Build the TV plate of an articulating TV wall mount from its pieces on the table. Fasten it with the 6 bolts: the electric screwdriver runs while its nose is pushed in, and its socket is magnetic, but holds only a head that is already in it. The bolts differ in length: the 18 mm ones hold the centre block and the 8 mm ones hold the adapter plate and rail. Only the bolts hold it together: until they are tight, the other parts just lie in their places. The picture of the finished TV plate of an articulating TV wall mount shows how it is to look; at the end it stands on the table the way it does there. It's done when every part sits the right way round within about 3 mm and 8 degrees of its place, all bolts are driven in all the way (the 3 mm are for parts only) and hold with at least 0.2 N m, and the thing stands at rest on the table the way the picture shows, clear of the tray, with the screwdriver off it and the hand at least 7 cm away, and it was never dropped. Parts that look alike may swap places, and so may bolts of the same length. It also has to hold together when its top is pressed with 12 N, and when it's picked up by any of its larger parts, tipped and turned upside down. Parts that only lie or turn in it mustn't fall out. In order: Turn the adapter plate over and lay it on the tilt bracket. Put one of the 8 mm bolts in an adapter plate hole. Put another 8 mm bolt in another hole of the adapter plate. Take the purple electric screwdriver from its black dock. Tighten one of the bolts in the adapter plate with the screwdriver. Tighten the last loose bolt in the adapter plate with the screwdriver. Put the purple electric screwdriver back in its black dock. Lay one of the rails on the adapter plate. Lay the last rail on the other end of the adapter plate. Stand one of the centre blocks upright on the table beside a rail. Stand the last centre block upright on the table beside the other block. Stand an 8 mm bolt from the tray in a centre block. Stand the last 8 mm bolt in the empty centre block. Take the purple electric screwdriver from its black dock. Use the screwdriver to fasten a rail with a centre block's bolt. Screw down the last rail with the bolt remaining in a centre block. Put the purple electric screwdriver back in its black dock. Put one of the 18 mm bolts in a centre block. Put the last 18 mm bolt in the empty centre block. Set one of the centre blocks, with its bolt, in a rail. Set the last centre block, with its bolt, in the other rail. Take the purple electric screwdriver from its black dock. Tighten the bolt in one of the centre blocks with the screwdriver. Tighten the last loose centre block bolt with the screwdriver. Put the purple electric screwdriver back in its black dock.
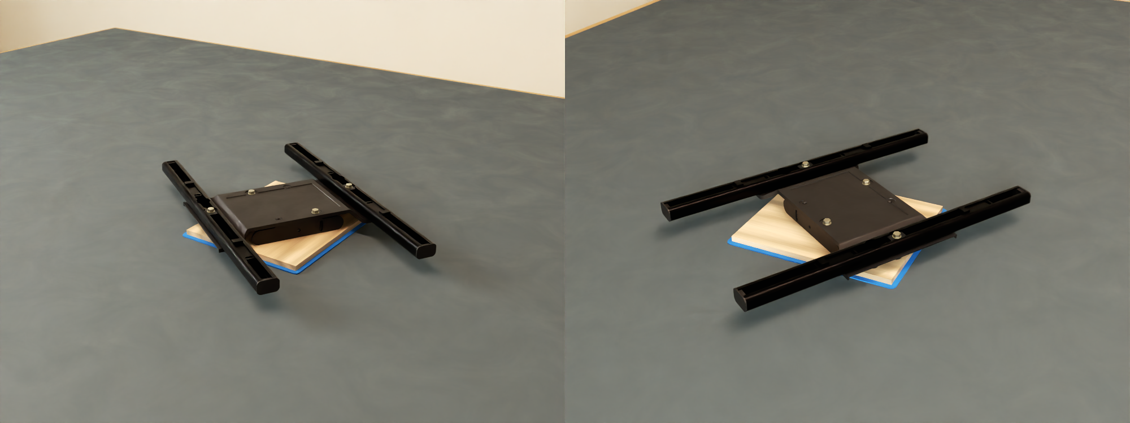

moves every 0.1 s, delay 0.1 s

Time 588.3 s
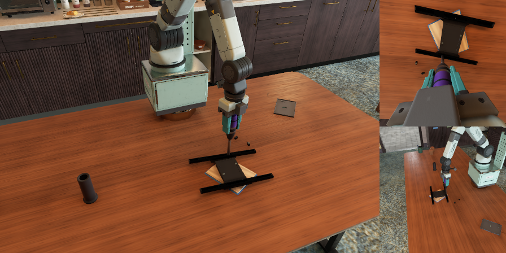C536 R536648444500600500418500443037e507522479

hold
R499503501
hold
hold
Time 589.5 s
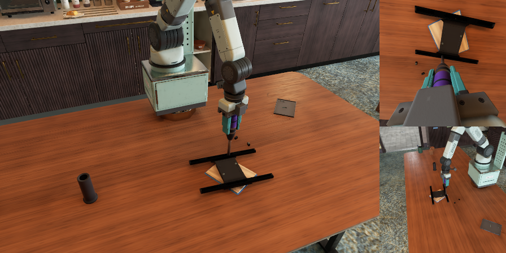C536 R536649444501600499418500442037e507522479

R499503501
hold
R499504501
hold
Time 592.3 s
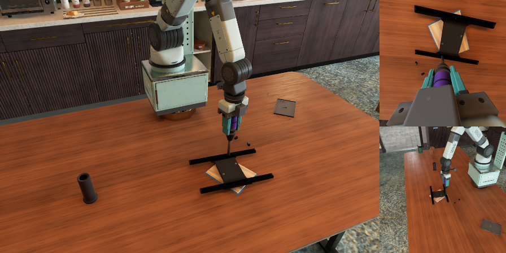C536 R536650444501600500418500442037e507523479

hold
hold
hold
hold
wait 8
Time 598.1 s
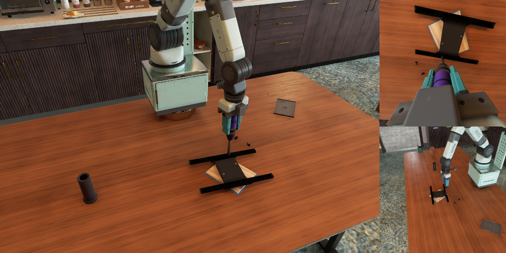C536 R536649444501600500418500442037e507522479

R511473509500496501500
R521470517501493500500
R530471522500490500500
R537481528500488500500
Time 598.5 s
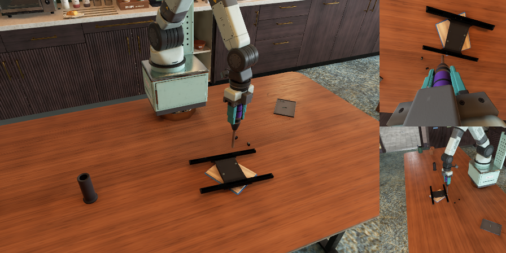C536 R542639449500600500423500437037e506518485

R538493532500487500500
R534502532500488500500
R530505530500489500500
R520508520500493500500
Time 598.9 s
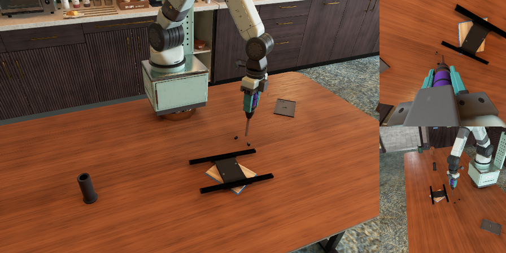C536 R556637461500600499435499424037e512516492

R510510511500496500500
R503509504
R501504501
hold
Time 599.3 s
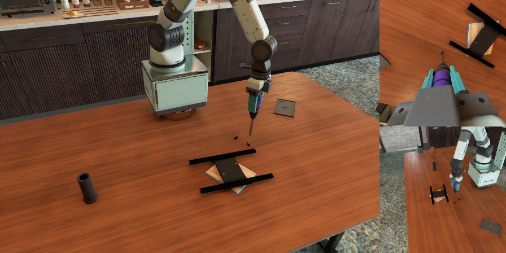C536 R560641466500600499439499421037e516518492

R500499500
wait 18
R500501500
R500506500
R500511500
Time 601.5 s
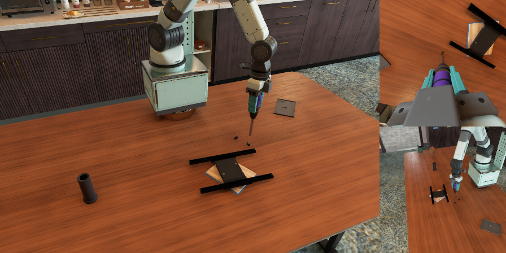C536 R560641466500600499439499421037e517519492

R499514501
R499514501
R499514500
R500511500
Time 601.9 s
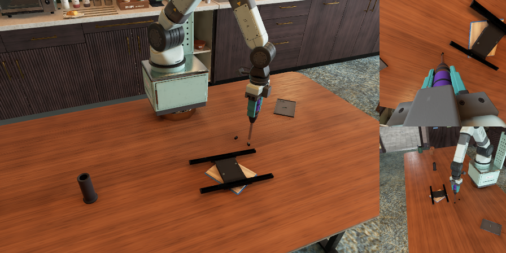C536 R560646466500600499439499421037e519521490

hold
hold
R500499500
hold
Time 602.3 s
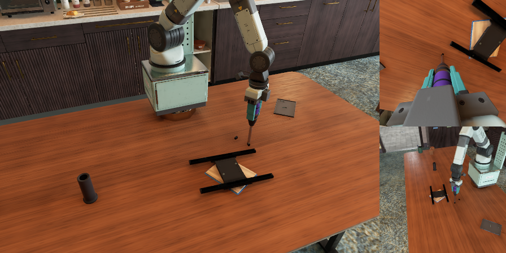C536 R560650466500600499439499421037e521523489

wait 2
R500500500
R500502500
R500503500
R500503500
R501503500
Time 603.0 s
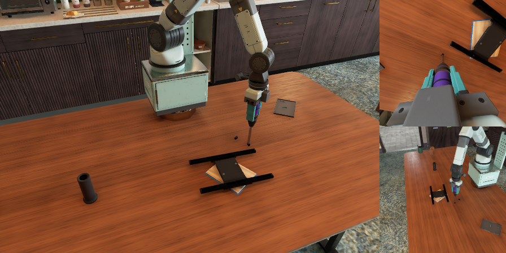C536 R560651466500600499439499421037e522524489

R500505500
R500505500
R500506500
hold
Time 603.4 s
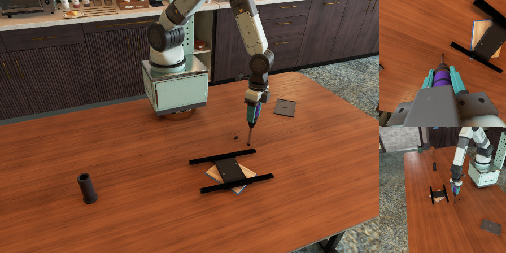C536 R560652466500600499439499421037e522524488

R500498500
hold
hold
hold
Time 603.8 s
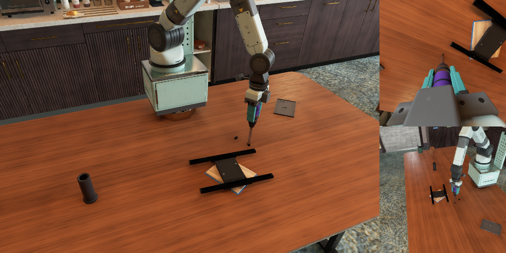C536 R561651466500600499439499421037e522524489

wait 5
R500499500
R500492499
R500484496500501500500
R500478485500503500500
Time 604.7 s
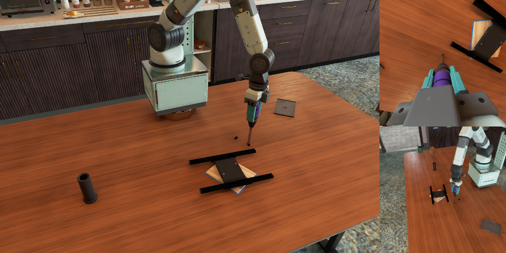C536 R560650466500600499439499421037e522524489

R498476473500505500500
R496476463500507499500
R493478457500509499500
R490482451500510500500
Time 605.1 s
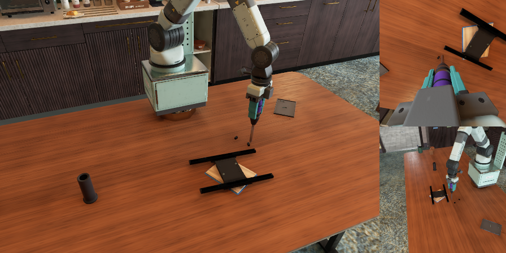C536 R560641456500600500434500425037e516521488

R488488449500511500500
R485493449500511500500
R484498452500510500500
R481500450500510500500
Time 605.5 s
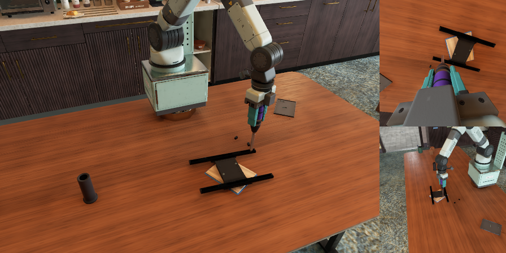C536 R555636436500600500423500436037e512524480

R481501452499510500500
R482501456499508500500
R486502465500506500500
R490506477500504500500
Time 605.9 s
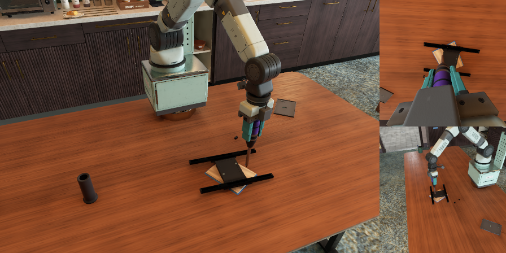C536 R548636417500600500416500446037e509531471

R496509489
R499506497499501500500
hold
hold
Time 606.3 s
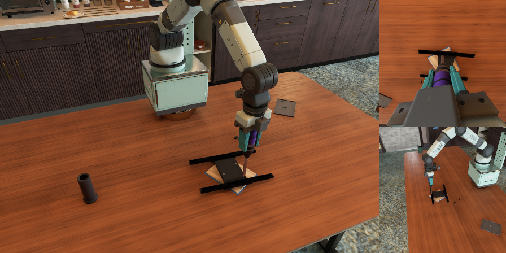C536 R545640410500600500413500450037e509535467

hold
hold
hold
hold
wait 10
